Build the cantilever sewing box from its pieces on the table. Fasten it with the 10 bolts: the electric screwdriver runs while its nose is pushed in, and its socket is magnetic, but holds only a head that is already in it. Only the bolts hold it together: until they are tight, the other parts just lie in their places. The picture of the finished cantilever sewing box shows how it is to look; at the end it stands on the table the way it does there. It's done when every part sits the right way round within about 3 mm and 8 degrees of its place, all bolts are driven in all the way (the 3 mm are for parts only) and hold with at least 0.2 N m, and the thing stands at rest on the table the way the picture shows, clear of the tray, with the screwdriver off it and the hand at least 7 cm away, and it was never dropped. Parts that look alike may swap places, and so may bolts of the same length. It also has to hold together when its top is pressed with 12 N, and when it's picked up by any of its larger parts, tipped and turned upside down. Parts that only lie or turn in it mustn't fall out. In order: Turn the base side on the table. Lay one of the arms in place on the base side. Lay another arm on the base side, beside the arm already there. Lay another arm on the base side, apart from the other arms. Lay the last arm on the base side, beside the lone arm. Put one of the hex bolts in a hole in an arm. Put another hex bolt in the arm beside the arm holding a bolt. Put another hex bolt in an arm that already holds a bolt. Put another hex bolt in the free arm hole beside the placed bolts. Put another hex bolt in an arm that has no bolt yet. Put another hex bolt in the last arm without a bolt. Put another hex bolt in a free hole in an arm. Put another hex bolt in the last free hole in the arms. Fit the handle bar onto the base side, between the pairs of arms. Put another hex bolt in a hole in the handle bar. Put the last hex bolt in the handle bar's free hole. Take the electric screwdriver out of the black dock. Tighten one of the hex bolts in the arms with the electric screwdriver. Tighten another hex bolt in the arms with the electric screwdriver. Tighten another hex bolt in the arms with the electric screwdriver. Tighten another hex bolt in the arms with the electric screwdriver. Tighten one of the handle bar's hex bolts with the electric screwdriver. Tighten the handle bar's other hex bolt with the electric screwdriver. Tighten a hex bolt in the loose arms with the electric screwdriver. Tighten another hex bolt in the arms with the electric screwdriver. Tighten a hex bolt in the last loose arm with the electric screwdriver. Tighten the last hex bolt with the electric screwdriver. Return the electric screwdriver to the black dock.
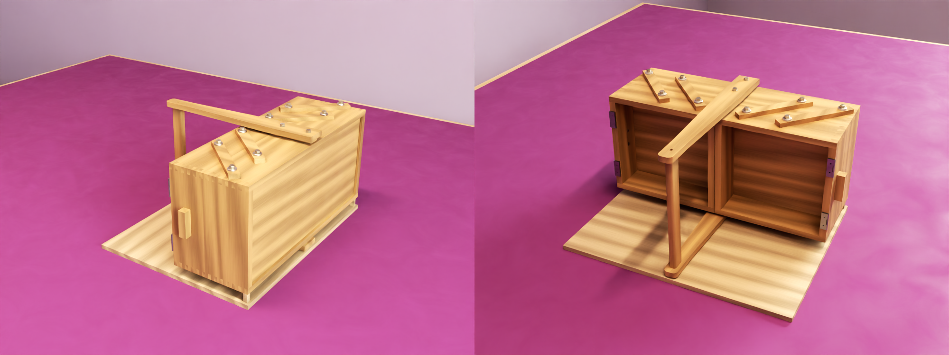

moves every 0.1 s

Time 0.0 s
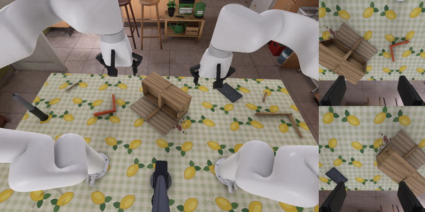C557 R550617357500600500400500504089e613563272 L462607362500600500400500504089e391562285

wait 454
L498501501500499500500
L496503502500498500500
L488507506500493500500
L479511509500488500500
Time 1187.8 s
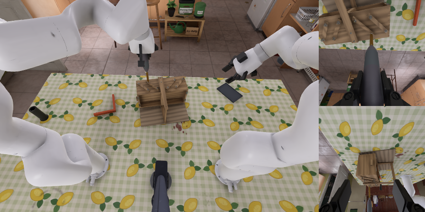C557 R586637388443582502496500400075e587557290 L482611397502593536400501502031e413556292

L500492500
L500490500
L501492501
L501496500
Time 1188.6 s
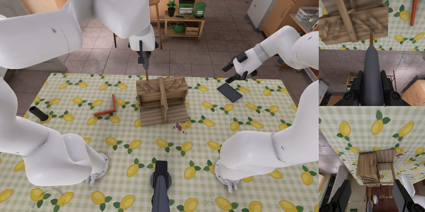C557 R586637388443582502496500400075e587557290 L482609397500594534400499502031e414556293

hold
hold
hold
hold
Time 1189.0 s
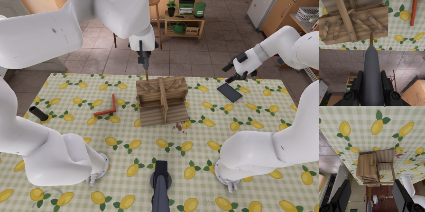C557 R586637388443582502496500400075e587557290 L482609397500594534400500502031e414556293

L500498500
L500497500
L499494500
L499491500
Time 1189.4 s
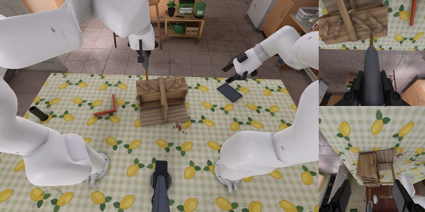C557 R586637388443582502496500400075e587557290 L482607397500594534400499502031e414556293

L500488500
L500490500
L500495499
L499498500
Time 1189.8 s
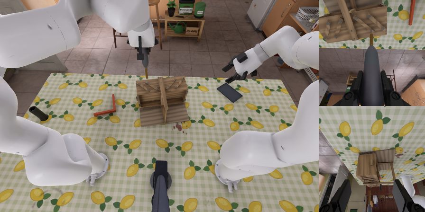C557 R586637388443582502496500400075e587557290 L482604397500594534400500502031e414556293

hold
hold
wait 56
L500501499
L499505498
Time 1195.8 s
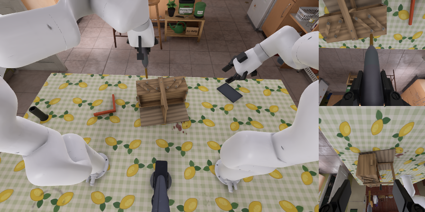C557 R586637388443582502496500400075e587557290 L481604397500594534400500502031e414556293

L499508497
L499510498
L500509498
L500508499
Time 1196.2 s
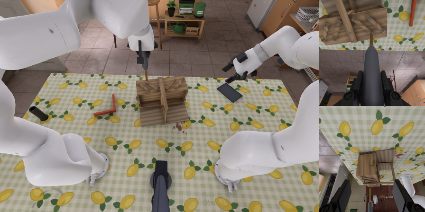C557 R586637388443582502496500400075e587557290 L481608396500594534400499502031e413556292

L500504500
L500503500
L500502499
L500502499
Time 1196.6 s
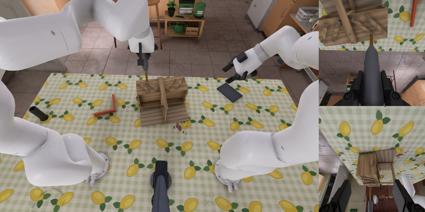C557 R586637388443582502496500400075e587557290 L481610396500594534400500502031e413556292

L500503499
L500505499
L499507499
L499507499
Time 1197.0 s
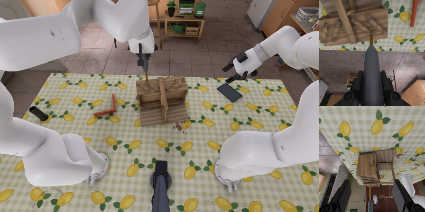C557 R586637388443582502496500400075e587557290 L481611395500594535400500502031e413556292

L499508500
L499509499
L498509499
L498509498
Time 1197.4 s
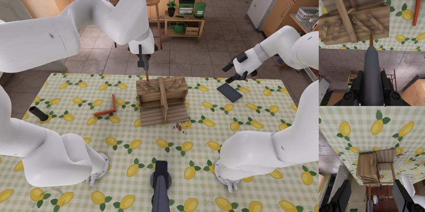C557 R586637388443582502496500400075e587557290 L481611396502593537400501502031e412556291

L498509498
hold
hold
hold
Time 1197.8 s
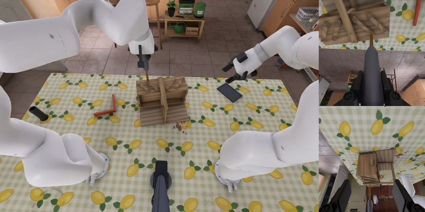C557 R586637388443582502496500400075e587557290 L481612396502593537400502502031e412556291

hold
hold
hold
hold
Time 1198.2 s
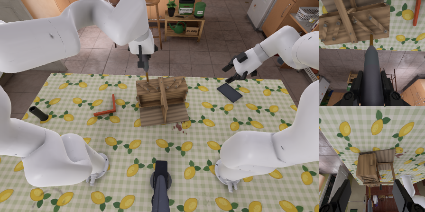C557 R586637388443582502496500400075e587557290 L481612396502593537400502502031e412556291

hold
hold
hold
hold
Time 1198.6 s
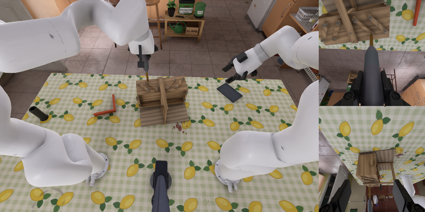C557 R586637388443582502496500400075e587557290 L481612396502593537400502502031e412556291

hold
hold
L498509498
hold
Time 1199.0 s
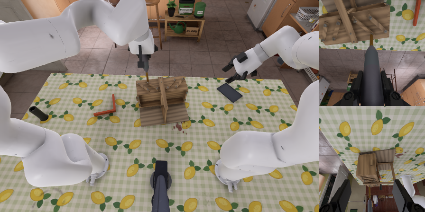C557 R586637388443582502496500400075e587557290 L481612396502593537400502502031e412556291

hold
L498509498
L498510498
hold
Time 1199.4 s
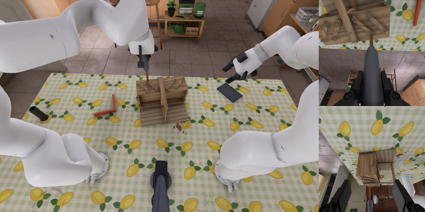C557 R586637388443582502496500400075e587557290 L482612396502593537400502502031e412556291

hold
hold
hold
hold
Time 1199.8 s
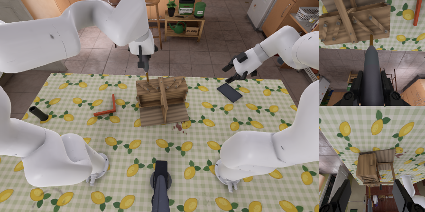C557 R586637388443582502496500400075e587557290 L482612396502593537400502502031e412556291

hold
L497509497
hold
hold
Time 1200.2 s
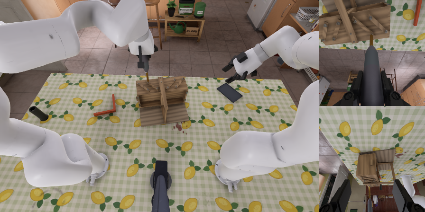C557 R586637388443582502496500400075e587557290 L481612396503593537400502502031e412557291

hold
hold
hold
hold
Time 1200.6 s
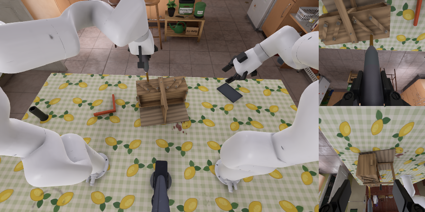C557 R586637388443582502496500400075e587557290 L482612396503593537400502502031e412557291

hold
L497510498
hold
hold
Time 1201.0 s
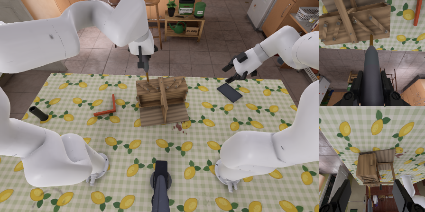C557 R586637388443582502496500400075e587557290 L482612396503593537400502502031e412557291

hold
hold
hold
hold
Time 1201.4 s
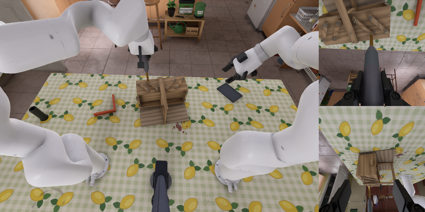C557 R586637388443582502496500400075e587557290 L481612396503593537400502502031e412557291

L497510497
hold
L497510498
L498510498
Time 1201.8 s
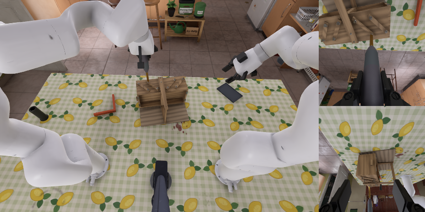C557 R586637388443582502496500400075e587557290 L481612396503593537400502502031e411557291

L498511498
hold
hold
hold
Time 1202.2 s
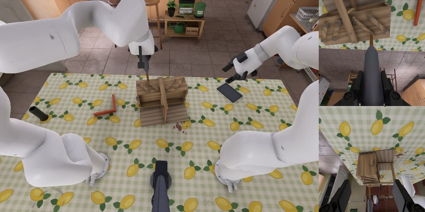C557 R586637388443582502496500400075e587557290 L482612396503593537400502502031e412557291

hold
hold
hold
hold
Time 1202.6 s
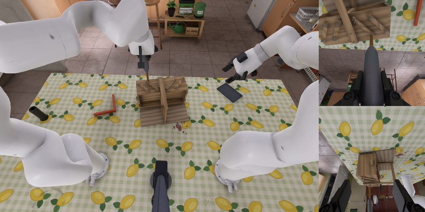C557 R586637388443582502496500400075e587557290 L482612396503593537400502502031e412556291

hold
hold
hold
hold
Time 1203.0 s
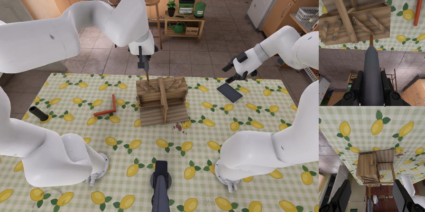C557 R586637388443582502496500400075e587557290 L482612396503593537400502502031e412556291

hold
hold
hold
hold
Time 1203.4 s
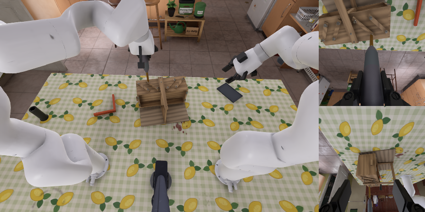C557 R586637388443582502496500400075e587557290 L482612396503593537400502502031e412556291

hold
hold
hold
hold
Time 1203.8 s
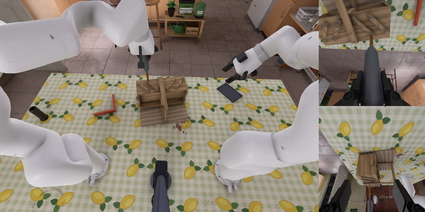C557 R586637388443582502496500400075e587557290 L482612396503593537400502502031e412556291

hold
hold
hold
hold
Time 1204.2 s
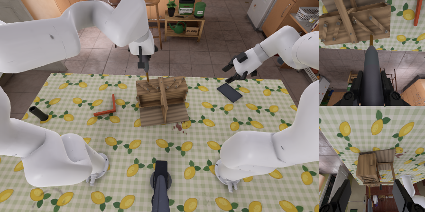C557 R586637388443582502496500400075e587557290 L482612396503593537400502502031e412556291

hold
hold
hold
hold
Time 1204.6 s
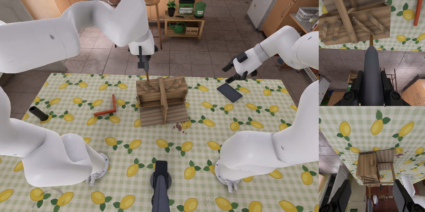C557 R586637388443582502496500400075e587557290 L482612396503593537400502502031e412556291

hold
hold
hold
hold
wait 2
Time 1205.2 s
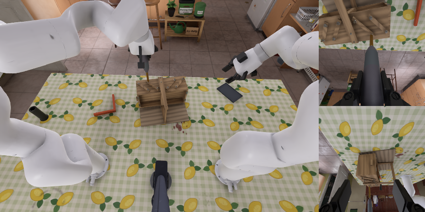C557 R586637388443582502496500400075e587557290 L482612396503593537400502502031e412556291

hold
hold
hold
hold
hold
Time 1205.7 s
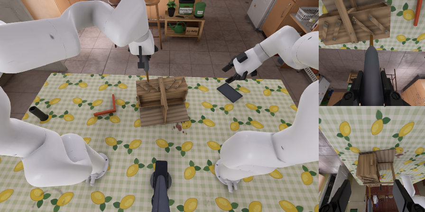C557 R586637388443582502496500400075e587557290 L482612396503593537400502502031e412556291

hold
hold
hold
hold
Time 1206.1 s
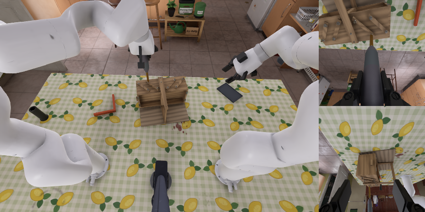C557 R586637388443582502496500400075e587557290 L482612396503593537400502502031e412556291

hold
hold
hold
hold
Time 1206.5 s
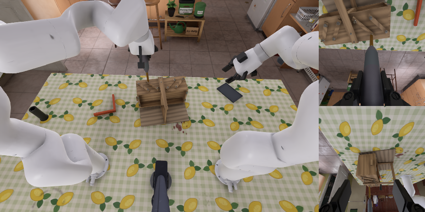C557 R586637388443582502496500400075e587557290 L482612396503593537400502502031e412556291

hold
hold
hold
hold
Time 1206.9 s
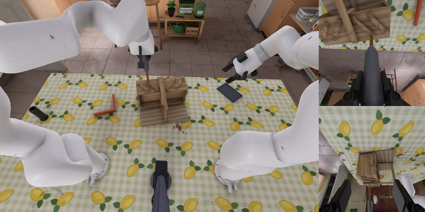C557 R586637388443582502496500400075e587557290 L482612396503593537400502502031e412556291

hold
hold
hold
hold
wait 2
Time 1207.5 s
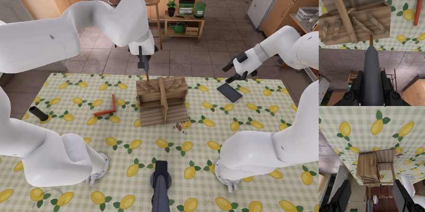C557 R586637388443582502496500400075e587557290 L482612396503593537400502502031e412556291

hold
hold
hold
hold
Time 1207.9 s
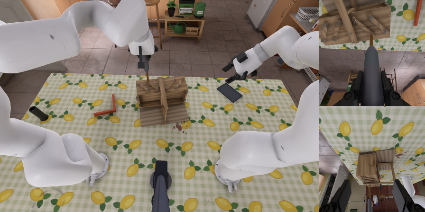C557 R586637388443582502496500400075e587557290 L482612396503593537400502502031e412556291

hold
hold
hold
hold
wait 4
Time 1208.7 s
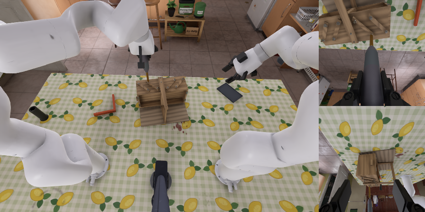C557 R586637388443582502496500400075e587557290 L482612396503593537400502502031e412556291

hold
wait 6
L497507498
L498502499
L498496500
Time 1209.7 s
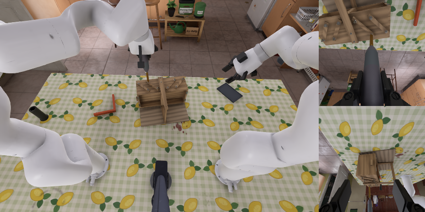C557 R586637388443582502496500400075e587557290 L482612396503593537400502502031e412556291

L499492500
L499490499
L501492499
L501494500
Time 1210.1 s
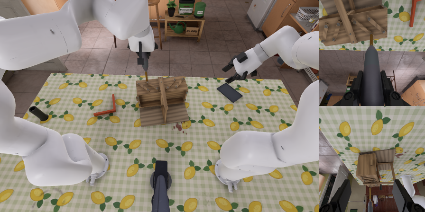C557 R586637388443582502496500400075e587557290 L481609396500594534400499502031e414556292

hold
hold
hold
hold
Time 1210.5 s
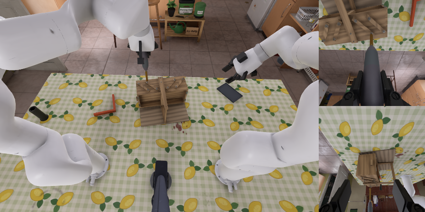C557 R586637388443582502496500400075e587557290 L481608396500594534400499502031e414556292

hold
hold
hold
hold
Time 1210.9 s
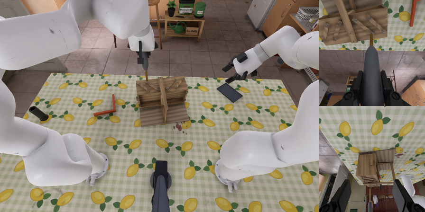C557 R586637388443582502496500400075e587557290 L481608396500594534400500502031e414556292

hold
hold
L500498500
L500496500
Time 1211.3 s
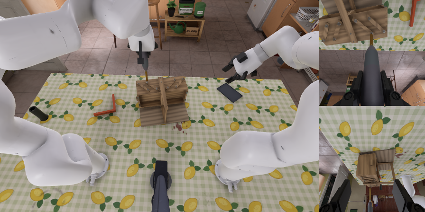C557 R586637388443582502496500400075e587557290 L481608396500594534400499502031e414556292

L500492500
L499489500
L499489500
L499492500
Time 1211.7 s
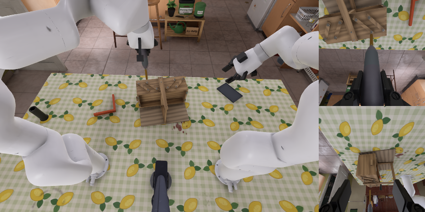C557 R586637388443582502496500400075e587557290 L481605396500594534400500502031e414556292

L500495500
hold
hold
hold
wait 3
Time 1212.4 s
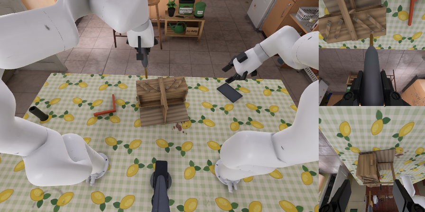C557 R586637388443582502496500400075e587557290 L481604396500594534400500502031e414556292

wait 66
L500503500
L500507500
L500511499
L500509499
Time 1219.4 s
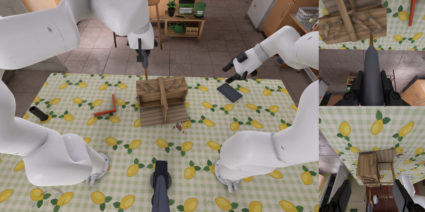C557 R586637388443582502496500400075e587557290 L481606396500594534400499502031e414556292

L500508498
L500505499
L500503499
L499503500
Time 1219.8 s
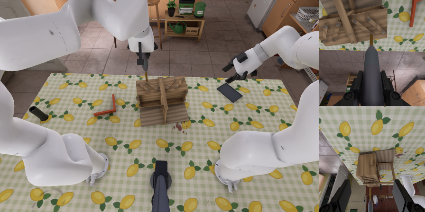C557 R586637388443582502496500400075e587557290 L481610395500594534400499502031e413556292

L500502500
L499503499
L500503498
L500504498
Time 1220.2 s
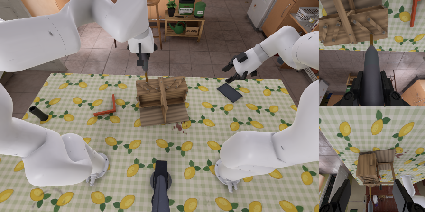C557 R586637388443582502496500400075e587557290 L481610395501594535400500502031e413556291

L500506499
L500507499
L500508500
L500509499
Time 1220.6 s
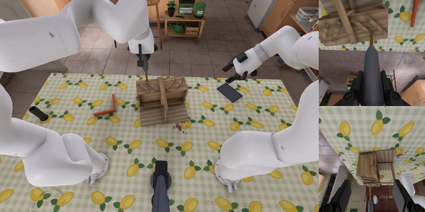C557 R586637388443582502496500400075e587557290 L481611395501594535400500502031e412556291

L499509499
hold
hold
L499507500
